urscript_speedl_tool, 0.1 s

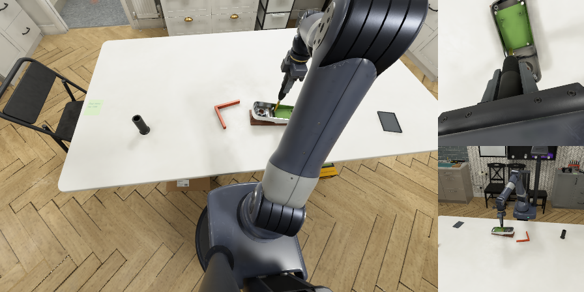R 268 504 536, -1 100 -1, -1 -1 -100, 30. Base. Camera 676, 0 88 47, 100 0 0

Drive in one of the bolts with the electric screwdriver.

speedl(in_tool([0.000, 0.000, 0.000, 0.00, 0.00, 0.00]), a=5)
rq_move(255)
set_base([0.000, 0.000, 0.00])
